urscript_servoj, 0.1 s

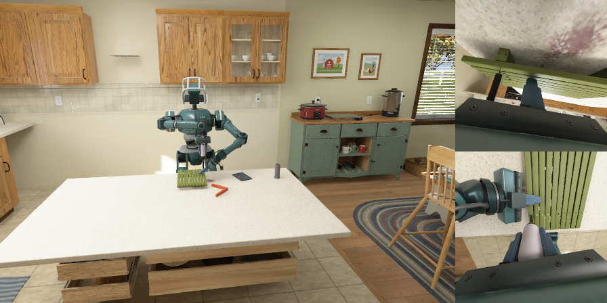R joints 97 8 -92 84 -83 90 -114, 451 37 952, 1 0 -100, 17 -99 0, 33. L joints 67 30 -84 74 -62 55 -72, 507 17 811, -11 -73 -67, 99 -14 0, 0. Torso joints 345. Base. Camera 2499 -86 1568, -95 14 -29, 15 99 0
servoj([1.6968, 0.1319, -1.6010, 1.4588, -1.4473, 1.5690, -1.9859]) # right
rq_move(178) # right
servoj([1.1750, 0.5159, -1.4745, 1.2938, -1.0752, 0.9659, -1.2501]) # left
rq_move(255) # left
set_torso([0.345])
set_base([0.000, 0.000, 0.0000])

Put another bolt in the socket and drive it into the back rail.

servoj([1.6934, 0.1314, -1.6034, 1.4586, -1.4500, 1.5669, -1.9845]) # right
rq_move(252) # right
